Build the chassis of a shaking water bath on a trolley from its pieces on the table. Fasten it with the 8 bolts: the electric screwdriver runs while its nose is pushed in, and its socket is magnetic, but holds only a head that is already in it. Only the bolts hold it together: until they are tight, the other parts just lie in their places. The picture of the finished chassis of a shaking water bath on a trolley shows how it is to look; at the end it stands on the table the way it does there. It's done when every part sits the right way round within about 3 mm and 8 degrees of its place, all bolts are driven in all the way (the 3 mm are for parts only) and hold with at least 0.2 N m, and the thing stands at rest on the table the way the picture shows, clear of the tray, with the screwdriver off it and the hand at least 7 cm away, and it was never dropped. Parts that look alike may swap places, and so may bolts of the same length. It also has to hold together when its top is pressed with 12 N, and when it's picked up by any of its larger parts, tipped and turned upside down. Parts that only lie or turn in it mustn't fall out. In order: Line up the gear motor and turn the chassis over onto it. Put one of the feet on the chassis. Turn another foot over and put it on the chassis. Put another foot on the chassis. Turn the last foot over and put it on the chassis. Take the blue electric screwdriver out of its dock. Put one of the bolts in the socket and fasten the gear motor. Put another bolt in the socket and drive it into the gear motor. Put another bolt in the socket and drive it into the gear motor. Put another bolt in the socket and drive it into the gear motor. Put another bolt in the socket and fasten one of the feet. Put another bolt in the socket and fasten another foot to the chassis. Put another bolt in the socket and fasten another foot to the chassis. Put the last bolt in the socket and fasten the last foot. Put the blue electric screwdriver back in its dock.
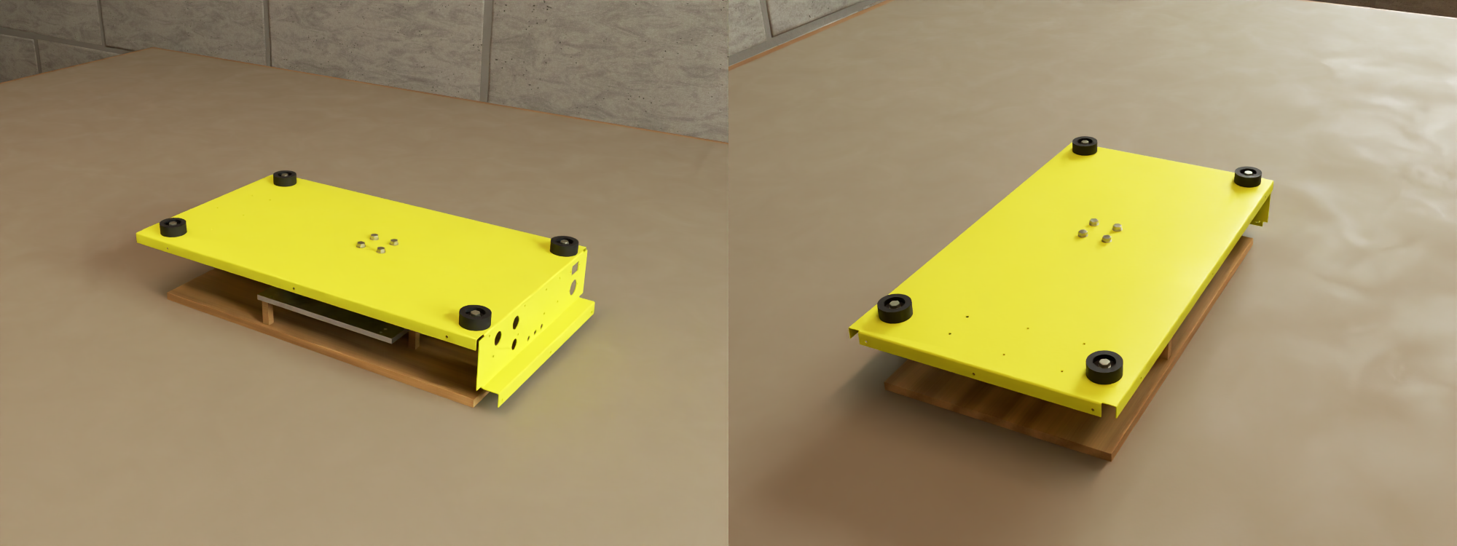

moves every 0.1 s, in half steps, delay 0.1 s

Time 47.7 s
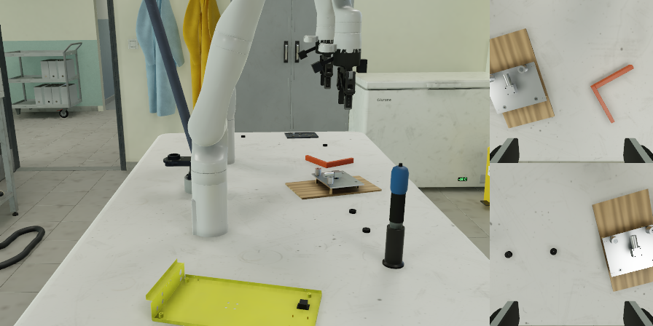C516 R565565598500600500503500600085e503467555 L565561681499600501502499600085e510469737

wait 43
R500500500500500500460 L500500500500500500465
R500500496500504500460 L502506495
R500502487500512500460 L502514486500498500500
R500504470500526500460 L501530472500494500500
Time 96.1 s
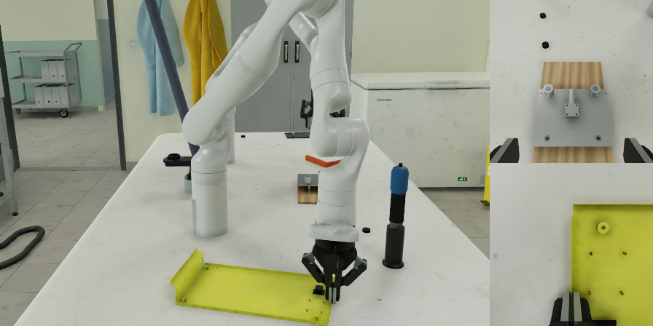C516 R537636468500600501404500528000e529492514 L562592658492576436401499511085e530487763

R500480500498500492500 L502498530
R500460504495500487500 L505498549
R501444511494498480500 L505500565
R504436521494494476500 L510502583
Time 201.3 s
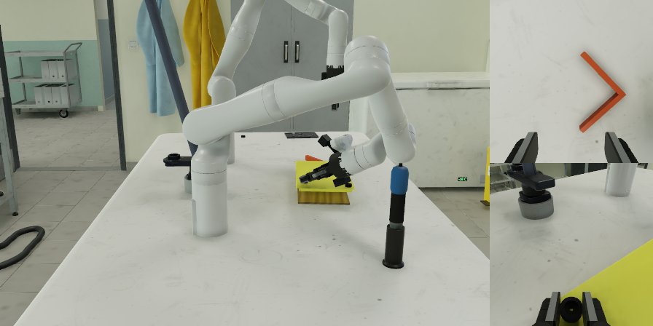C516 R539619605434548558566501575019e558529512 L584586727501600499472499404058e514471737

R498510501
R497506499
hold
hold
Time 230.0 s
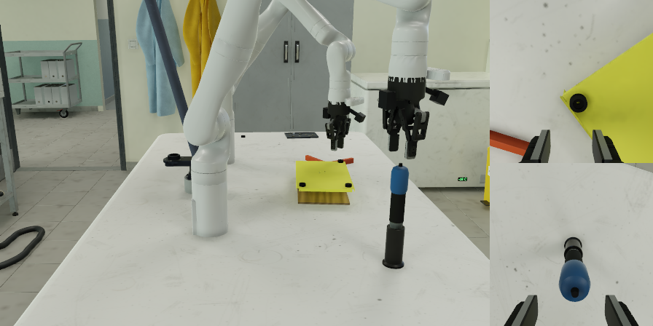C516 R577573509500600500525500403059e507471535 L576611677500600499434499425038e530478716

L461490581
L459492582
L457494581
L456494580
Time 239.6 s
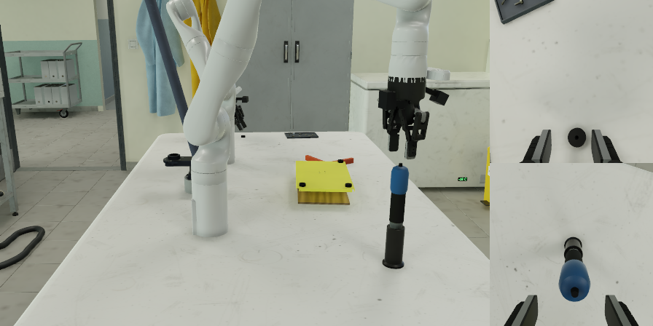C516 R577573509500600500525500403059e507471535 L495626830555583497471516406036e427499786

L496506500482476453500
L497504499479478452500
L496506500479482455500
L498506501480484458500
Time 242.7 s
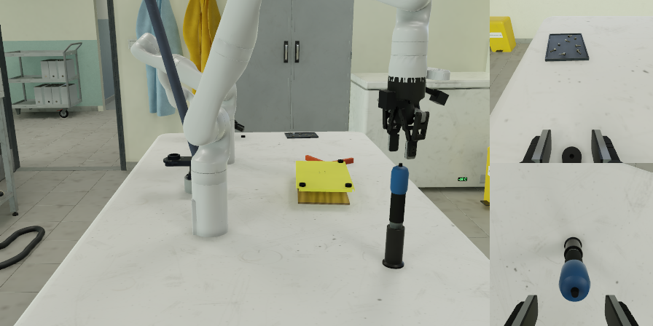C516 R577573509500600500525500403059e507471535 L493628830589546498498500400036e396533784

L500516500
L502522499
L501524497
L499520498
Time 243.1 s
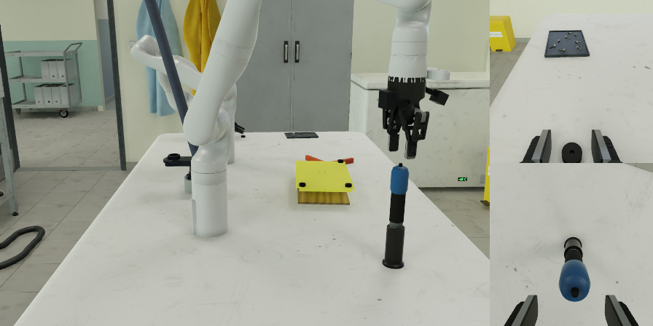C516 R577573509500600500525500403059e507471535 L493631830589546498498500400036e395536785

L498514501
L499508503
L501506502
hold
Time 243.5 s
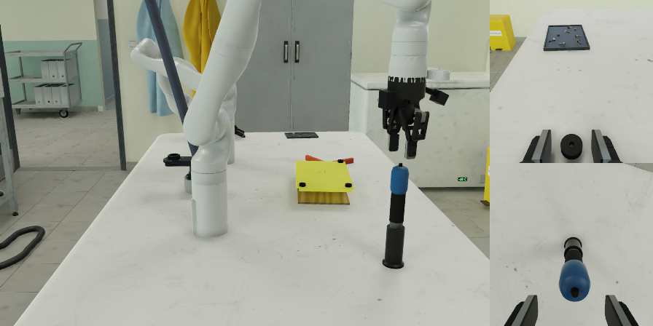C516 R577573509500600500525500403059e507471535 L493634830589545498497500400036e395538786

L500502500500500500482
hold
hold
hold
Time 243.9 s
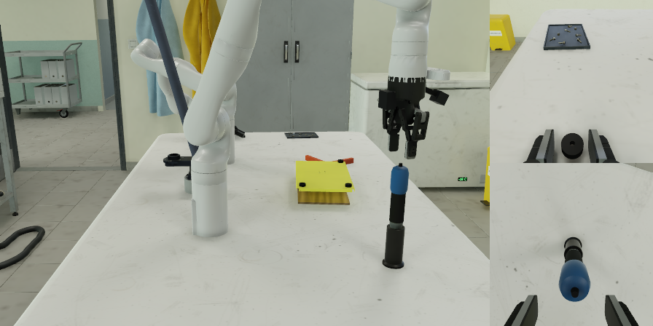C516 R577573509500600500525500403059e507471535 L493634830589546498497500400019e395539786

hold
L502496499500500504500
L504490498499496507500
L513484500498488514500
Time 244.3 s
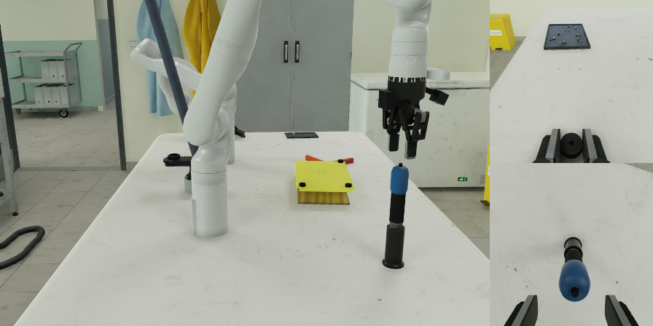C516 R577573509500600500525500403059e507471535 L494634830588547498498499400020e396536785

L520482499498478522500
L524484499497474524500e536412488
L521490498495472525500
L522492500493470526500
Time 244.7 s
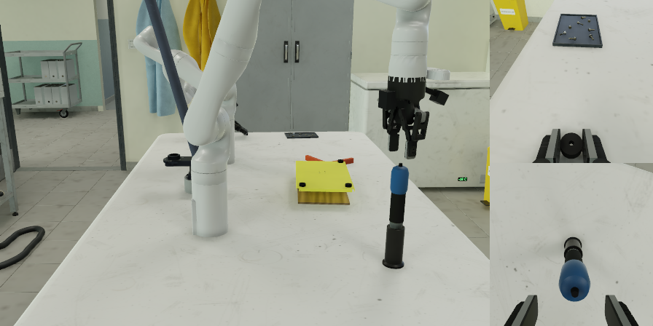C516 R577573509500600500525500403059e507471535 L498631830579560510514498401020e403519783

L524494499490468528500
L526494498486466530500
L531494499485464532500
L534494500485462532500
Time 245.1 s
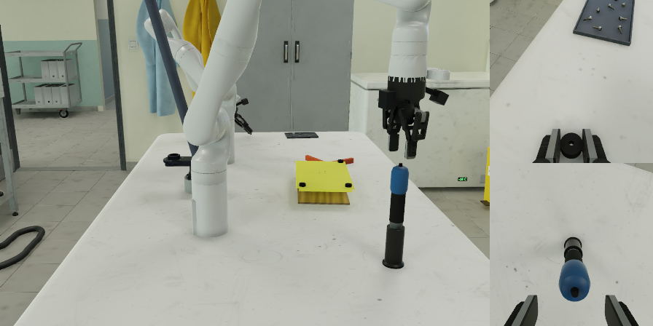C516 R577573509500600500525500403059e507471535 L503630830561576521538495408020e421503786

L529496499487468527500
L521498501491474521500
L517500502491478518500
L518500500490480516500
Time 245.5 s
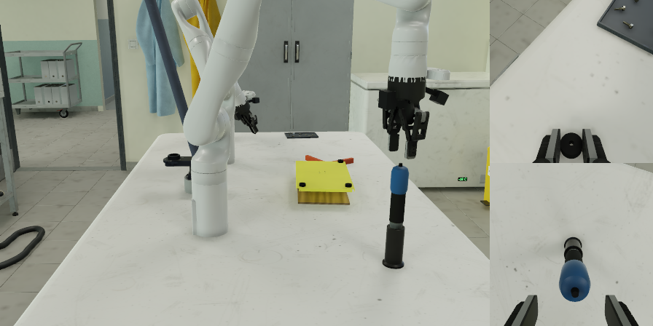C516 R577573509500600500525500403059e507471535 L508629830540588525559496420020e449489788

L515500503490482515500
L513500502489486510500
L513498502490486507500
L512500501489486510500
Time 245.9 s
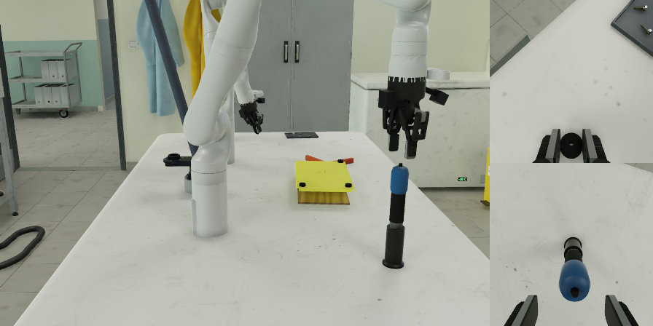C516 R577573509500600500525500403059e507471535 L511629830530593523569496428020e476482785

L513500502489486510500
L513502502488484511500
L514502502486484512500
L518502500486484512500e615518474
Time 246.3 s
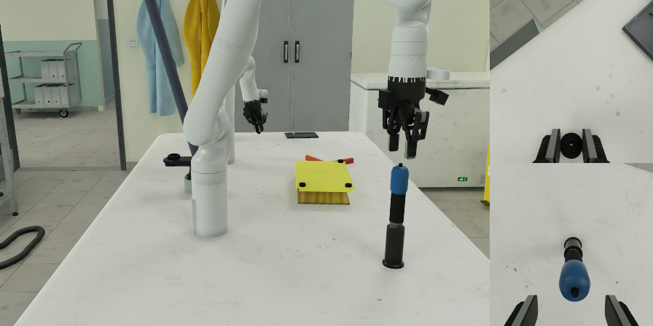C516 R577573509500600500525500403059e507471535 L514629830521596518578495437020e500482779

L514504502487482514500
L519504501484480513500e607534480
L520504503482476514500e607546485
L522506502480474513500e604558491
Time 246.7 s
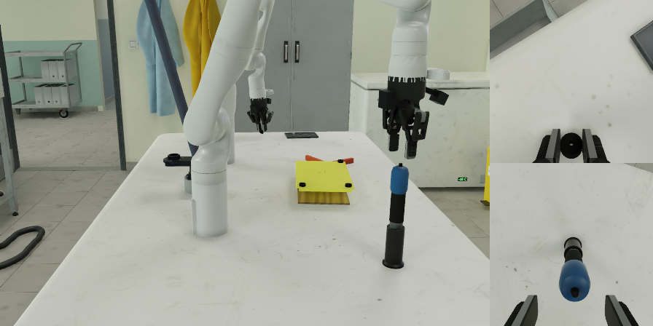C516 R577573509500600500525500403059e507471535 L517629831511599510586496450020e522489774

L522506502475472513500
L522506502472470510500
L522508502471468509500
L521510501468466508500
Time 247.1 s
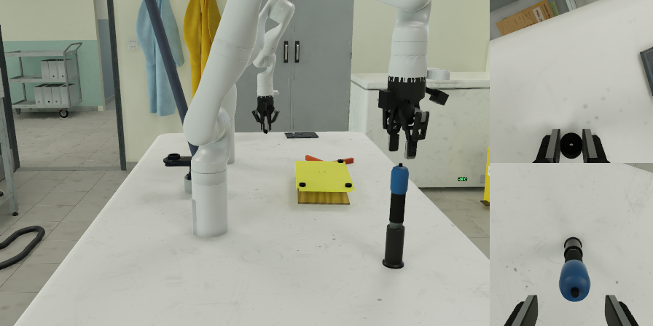C516 R577573509500600500525500403059e507471535 L522629831502600494596496471020e536501778

L522510502466466509500
L522512504465466507500
L523514501463464503500
L519514501467466501500
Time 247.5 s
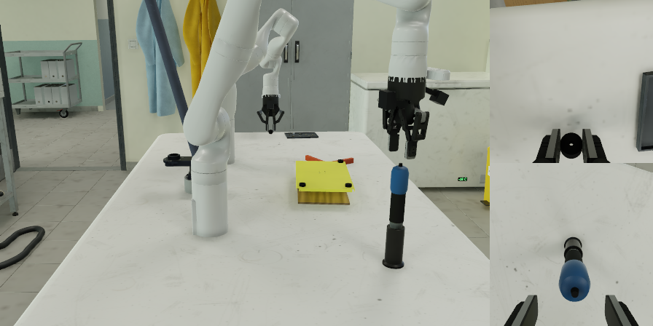C516 R577573509500600500525500403059e507471535 L527631831501596471600498497020e537515790

L516514501472472499500
L509514500480482497500
L502514499489490497500
L502510499
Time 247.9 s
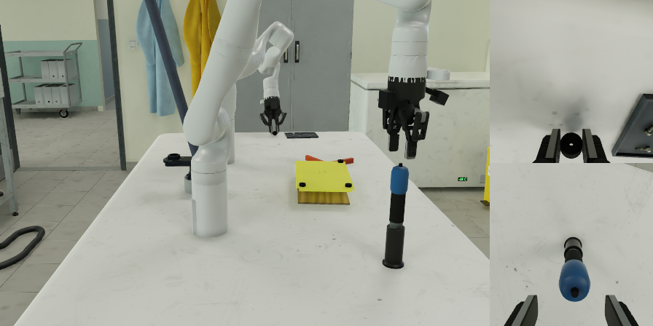C516 R577573509500600500525500403059e507471535 L530633831507589456599500515020e534524799

L500506500
hold
L500502500500500500517
hold
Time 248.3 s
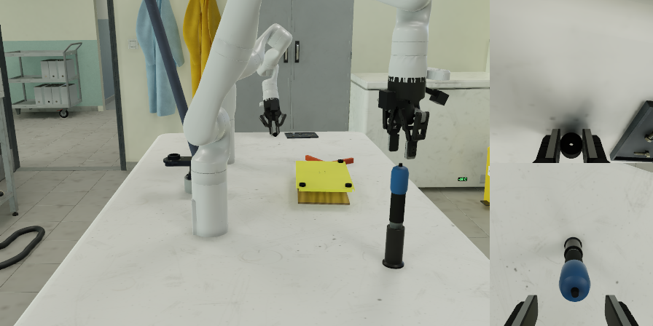C516 R577573509500600500525500403059e507471535 L530634831508589455599499516020e533525800

hold
hold
hold
L499494498e506500495
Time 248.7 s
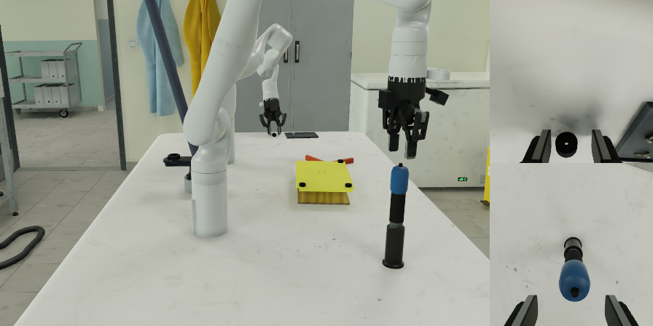C516 R577573509500600500525500403059e507471535 L530634831508589455599499516037e533525800

L499486498502502499500
L502480499506514495500
L503476501511526490500
L502484499517542484500e483444477
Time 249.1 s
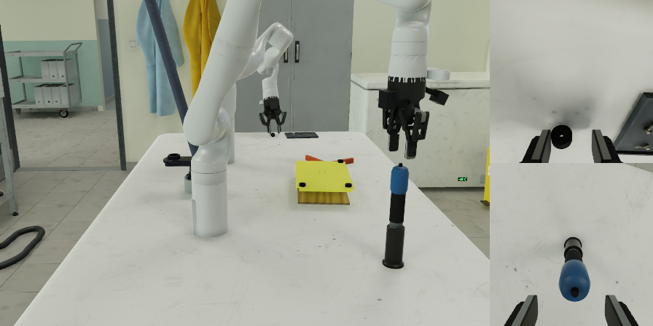C516 R577573509500600500525500403059e507471535 L530631831508590457600496509037e534520796

L500494496521554480500e461426477
L499498494525564478500e443418478
L499498494526568480500e433420479
L502496495526568484500e432430482
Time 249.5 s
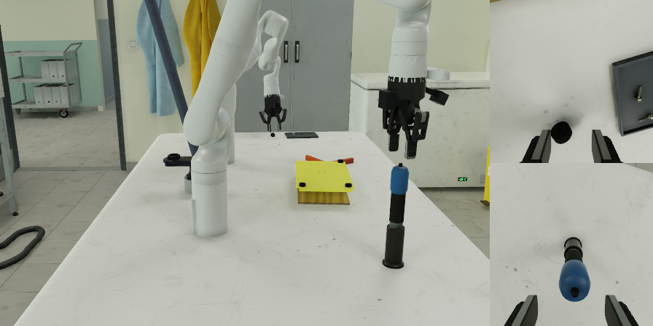C516 R577573509500600500525500403059e507471535 L531630831506595469592483466037e523504793

L503496496525564487500e439442482
L503496496524564490500
L500498496523566492500
L502500495521568493500
